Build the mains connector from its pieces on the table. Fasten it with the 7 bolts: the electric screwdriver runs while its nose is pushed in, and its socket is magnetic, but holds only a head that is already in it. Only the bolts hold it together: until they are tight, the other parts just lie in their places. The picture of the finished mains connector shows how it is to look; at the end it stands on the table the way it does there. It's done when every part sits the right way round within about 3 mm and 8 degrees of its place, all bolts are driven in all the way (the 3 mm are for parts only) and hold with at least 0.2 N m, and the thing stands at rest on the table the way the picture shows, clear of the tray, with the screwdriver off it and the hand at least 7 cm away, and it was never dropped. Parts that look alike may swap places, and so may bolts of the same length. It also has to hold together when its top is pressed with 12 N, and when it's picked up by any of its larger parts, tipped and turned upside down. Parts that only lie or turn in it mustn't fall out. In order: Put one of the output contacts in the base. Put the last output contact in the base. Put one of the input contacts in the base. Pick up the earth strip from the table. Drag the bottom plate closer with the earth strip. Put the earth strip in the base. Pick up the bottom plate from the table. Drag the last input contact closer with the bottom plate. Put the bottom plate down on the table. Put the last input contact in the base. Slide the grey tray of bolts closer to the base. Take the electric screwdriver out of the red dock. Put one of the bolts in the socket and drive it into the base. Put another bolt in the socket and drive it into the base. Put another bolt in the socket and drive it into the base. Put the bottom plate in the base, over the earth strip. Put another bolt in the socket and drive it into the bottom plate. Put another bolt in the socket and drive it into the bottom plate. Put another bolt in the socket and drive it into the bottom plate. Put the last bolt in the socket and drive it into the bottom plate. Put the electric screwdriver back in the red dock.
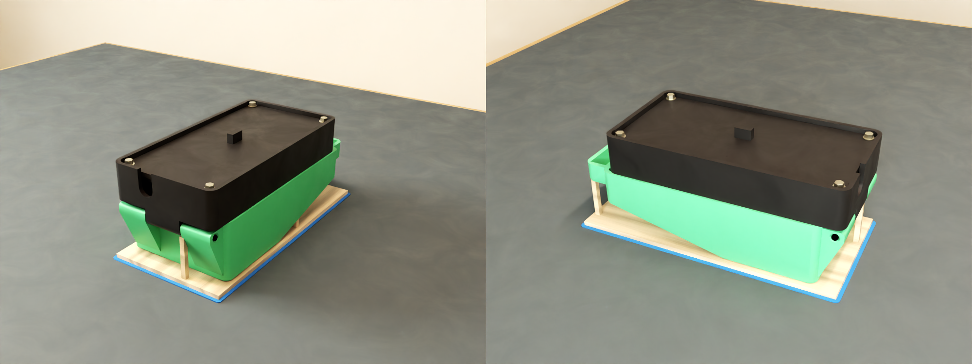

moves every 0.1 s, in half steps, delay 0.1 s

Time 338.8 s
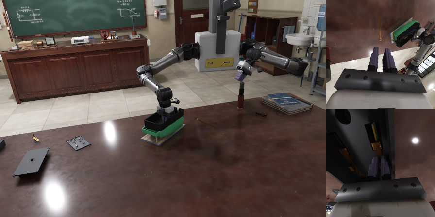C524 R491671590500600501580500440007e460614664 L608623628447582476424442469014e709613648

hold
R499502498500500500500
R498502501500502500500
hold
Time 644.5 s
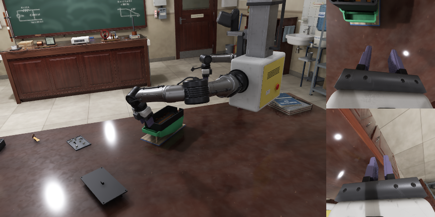C524 R570653714500600497512503599017e649614736 L464647537519595524570504429047e523584485

L430524408478504522500
L430524408478504522500
L429524407476504523503
L430524408476504523500
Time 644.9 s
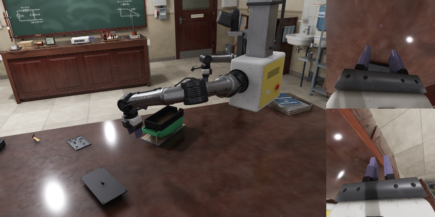C524 R570653714500600497512503599017e649614736 L449651517505600508567502426050e521585486

L431524410476504523500
L431522410476504523500
L431522410476504523504
L430522411476504523500
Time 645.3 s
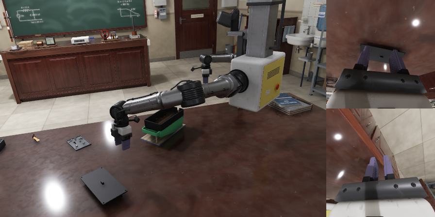C524 R570653714500600497512503599017e649614736 L435655498490599491565500424054e518588488

L430522411476504523500
L431522413477504520500
L433524416477504520500
L441532432480502518500
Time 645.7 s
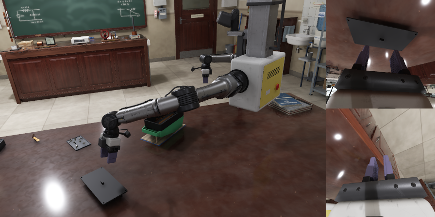C524 R570653714500600497512503599017e649614736 L423659481478595478563497423054e513594491

L457538451485502515505
L475538472491502509500
L490530490
L496520500
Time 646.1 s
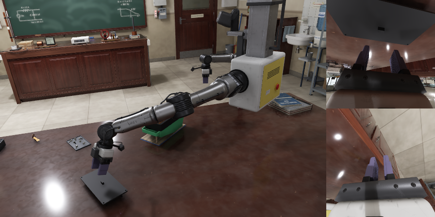C524 R570653714500600497512503599017e649614736 L415667472470590470562495422054e507603495

L497508499498500501505
L500502500498500501497
L500500500
hold
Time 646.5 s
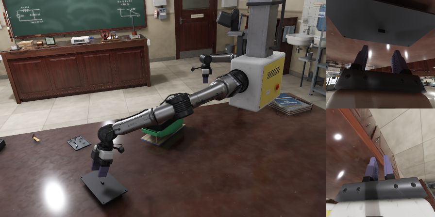C524 R570653714500600497512503599017e649614736 L415668472469590469562495422056e507603495

hold
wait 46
L501504502502500499494
L503514505
L506528506503498501482
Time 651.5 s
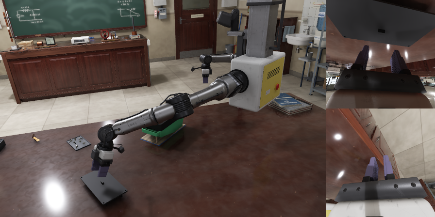C524 R570653714500600497512503599017e649614736 L415668472469590470562495422056e507604496

L507542508
L504548507503498501479
L497546502
L493534495
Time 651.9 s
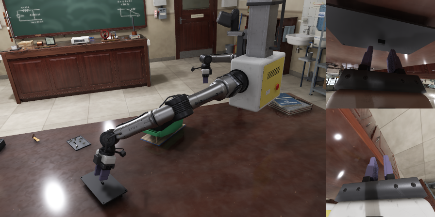C524 R570653714500600497512503599017e649614736 L416676473469591471563497423033e506606496

L494522494
L495510496
hold
L500500500
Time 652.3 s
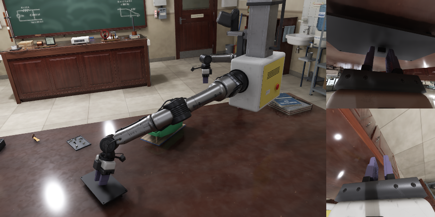C524 R570653714500600497512503599017e649614736 L415681472469591471564497423030e504610499

L500500500500500500470
hold
L500500500
hold
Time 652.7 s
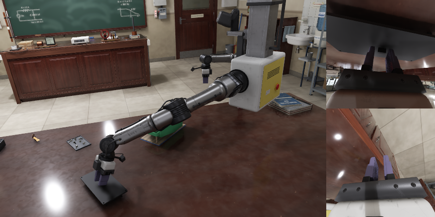C524 R570653714500600497512503599017e649614736 L415681473469591471563497423030e504611499

hold
hold
hold
hold
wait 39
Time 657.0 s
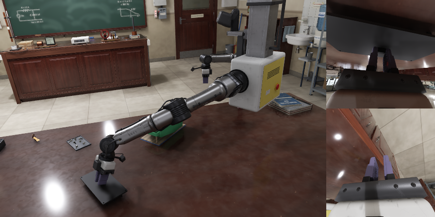C524 R570653714500600497512503599017e649614736 L415681472469591471563497423017e504611499

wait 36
Re500490500
Re501474502
Re502460503
Re501458502
hold
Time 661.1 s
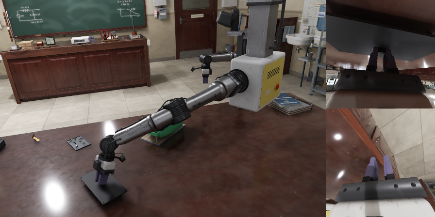C524 R570653714500600498512502599017e649607736 L415681472469591471563497423017e505611498

Re500482500
hold
hold
hold
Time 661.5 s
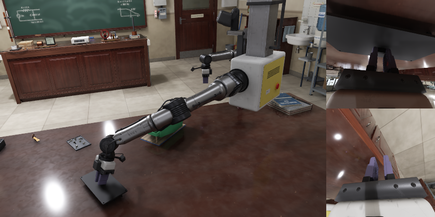C524 R570653714500600497512502599017e649605736 L415681472469591471563497423017e504610499

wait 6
L500498500
R499498498502496503500 L500490500
R495498496501490506505 L500478500
R492496493502482512500 L502462503
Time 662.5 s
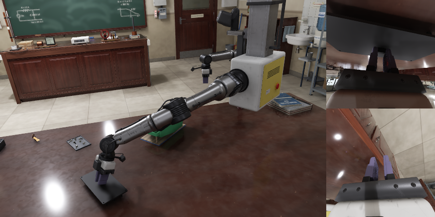C524 R570653714499600498510502599017e650605736 L415680473469591471563497423017e505609498

R490494490503476517503 L508452509499496498500
R489492488504470519500 L520452523501488497500
R488492486505468520500 L534460540500480496500
R488490486504470523500 L547470556499474494500
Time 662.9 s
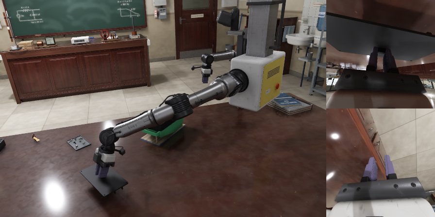C524 R568652712489599499494501600020e652606736 L417672475471591470566497425017e507603495

R488490486503470521503 L555476565501470493500
R488490486505468520500 L558478571502468495500
R488490486505468520505 L557478569501468493500e515480489
R488490486503470521500 L557478569501468493500
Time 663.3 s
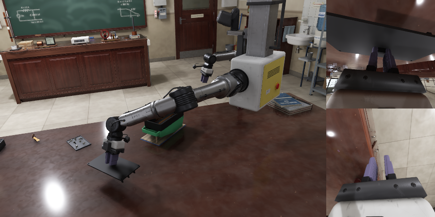C524 R566649709474596497471495596023e655607736 L428666488481592465580494441017e512594492

R488490486504470523500 L557478569501466493500
R488490486504468523500 L557478569501466493500
R487492485503468521500e516502500 L556480572501468493500
R487490485505470520500 L558480571501468493500
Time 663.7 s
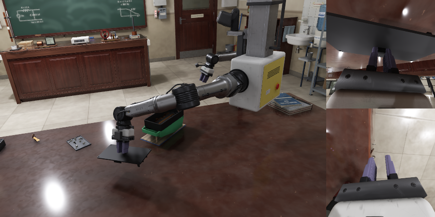C524 R563647706458590491449485585025e660609736 L441661504495592461593490464017e514591491

R489488485505470520504 L558478571501468493500
R491488484503468521500 L558476571501466493500
R488490484503468521505 L556476572501466493500
R488490484504470523500 L556478572502468492500
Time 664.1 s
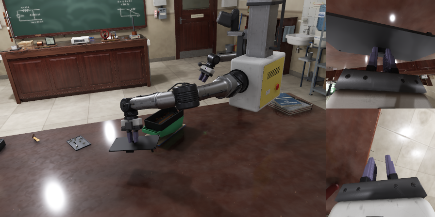C524 R561645702448583483435473571025e662611736 L453656519507592462598487488017e513591491

R488490484504470523507 L559480572502468492500
R491490484505468520500 L560480574501468493500
R491490484505468520500 L557480573500468491500
R488490484503470521500 L557478573500468491500
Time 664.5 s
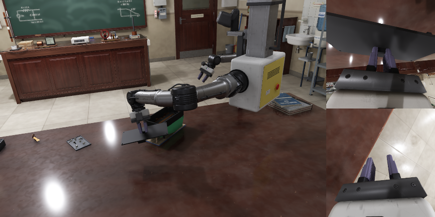C524 R558643699440575472425460553032e664614736 L466651534519592466598483511017e511594492

R490490483503470521503 L557478573501466493500
R492490482505470520500 L557478573502466492500
R493490483506468522500 L557478573502468492500
R491488484504468523500 L555480574501468493500
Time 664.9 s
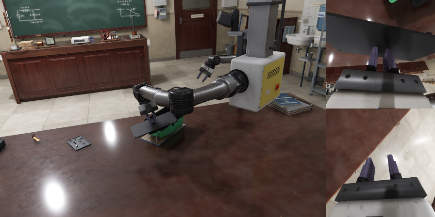C524 R557641695437568462422449537035e664616736 L476647548530591472593480531017e509598494

R491488484503468521500 L555480574501468493500
R490490483503470521500 L555486574502468492500
R490490483505470520504e487516498 L557490573502466492500
R493490483505468520500 L555492574501466493500
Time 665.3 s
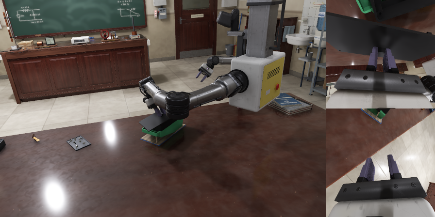C524 R555638691438557447426434515035e662622735 L489644565540590482580475554017e504606499

R494490485503468521506 L556494576501468493500
R494490485504470523500 L556496576502468492500
R493490483506470522500 L557496573502468492500
R494490481505468520500 L557496573502468492500
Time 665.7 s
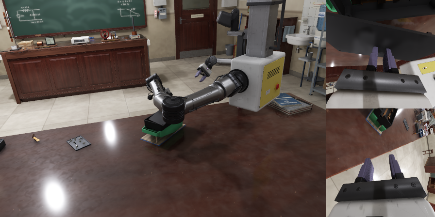C524 R554636689442551436435424499041e660626734 L500643579546588491566472570017e500612504

R493490483503468521500 L555496577501468493500
R494490485503470521500e474518494 L555494577501466493500
R494490485505470520504 L556494579502466492500
R495490482505468520500 L555494577502468492500
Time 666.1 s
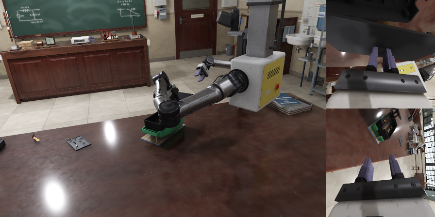C524 R552634685452544424452414482041e653631733 L513642596551586505543469585017e494622516

R496490484503468521505 L554496575502468492500e480530555
R494490485503470521500 L553496574501468493500
R494490485505470520500 L553498574501468493500
R495494482505470520500e464506493 L554504575502468492500
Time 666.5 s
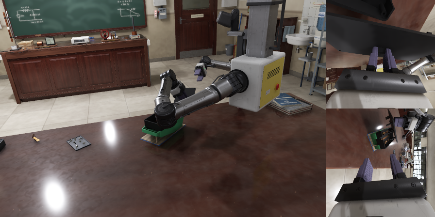C524 R551632681464539415471409470046e645635731 L524641612552583518521467592017e490629528

R494496481504472519500 L553510578502468492500
R492504470503480514500 L553514574501468493500
R488510463502488508505 L548518565502470495500
R490514462500494504500 L536518548502478495500
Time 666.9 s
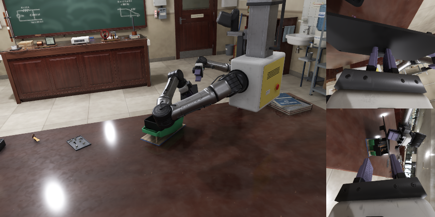C524 R550631677474538411487407464046e640636729 L534643626551581530500466594017e489635539

R492512470 L525514532503486496500
R496506484 L512508518501492497500
R497502495500500500505
R500500500500500500497
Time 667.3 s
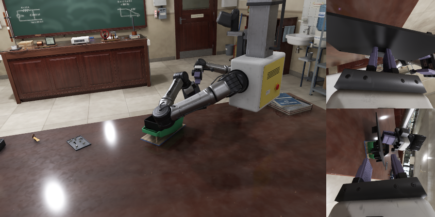C524 R548633671476537410490407464051e636639728 L540646633549579536488465593017e489639546

hold
hold
L500498500
hold
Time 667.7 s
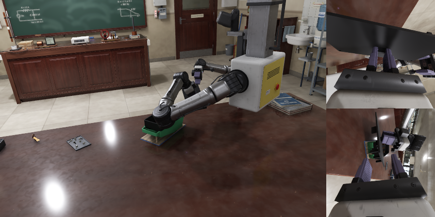C524 R548633671476537410490407464051e637639728 L540646633549579536488465593017e489639546

hold
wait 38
R499500498500500500495
R497502495
R496506489502500499484
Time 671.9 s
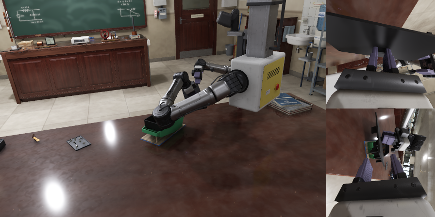C524 R548633671476537410490407464048e636639728 L540646633549579536488465593017e489639546

R494512481503500501500
R492514473501500502486
R491514471501500502500e488502495
R493512474
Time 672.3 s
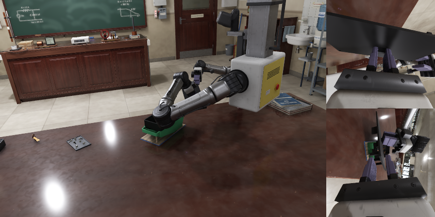C524 R547636666476538411491408463026e635640727 L540646633549579536488465593017e489639546

R494510478
R495510480
R496506484
R496504489
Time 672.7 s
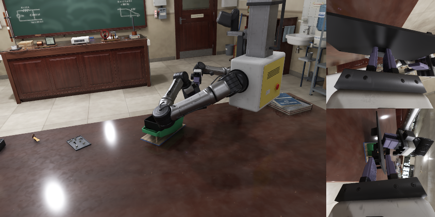C524 R545638661476538411491408463026e632641726 L540646633549579536488465593017e489639546

hold
hold
R501500502500500500474
hold
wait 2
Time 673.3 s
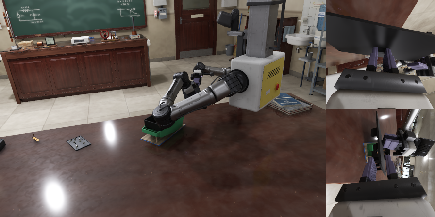C524 R545638660476538411491408463026e632641725 L540646633549579536488465593017e489639546

hold
hold
hold
hold
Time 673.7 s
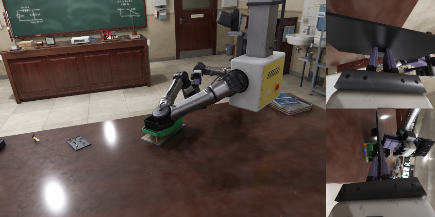C524 R545638660476538411491408463005e632641725 L540646633549579536488465593017e489639546

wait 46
L500500500500500500515
L500500500500500500514
hold
hold
hold
hold
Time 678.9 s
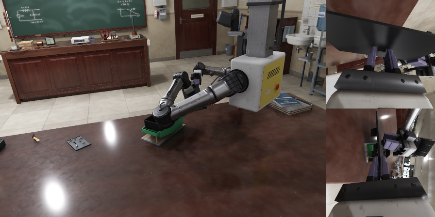C524 R545639660476539411491408462005e632641725 L540646633549579537488465593029e489639546

hold
L495492496
L488482491
L477464483
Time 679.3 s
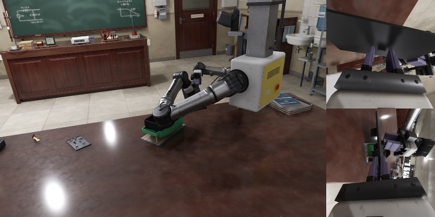C524 R545639660476539411491408462005e632641725 L539644633549579537488465593031e488638545

R497500499 L467448477
L469452478
L478468485
L482474489
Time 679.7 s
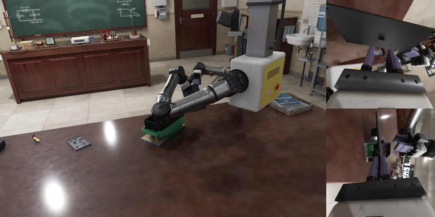C524 R545639660476539411491408462005e632641725 L533635628549579536487465593031e487632540

L479468487
R500498500 L479466487
L482474487
L492486493
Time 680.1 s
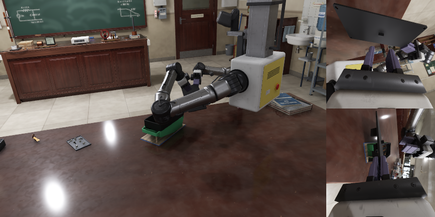C524 R545639660476539411491408462005e632641725 L529629626549579536487465593031e487629538

hold
hold
hold
hold
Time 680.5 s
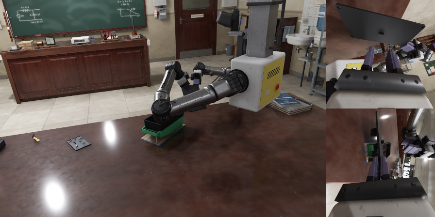C524 R545639660476539411491408462005e632641725 L529628625549579536487465593031e487628538

hold
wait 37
R500498500
R500490500 L500490500
R500474500e500474500 L500476500e500476500
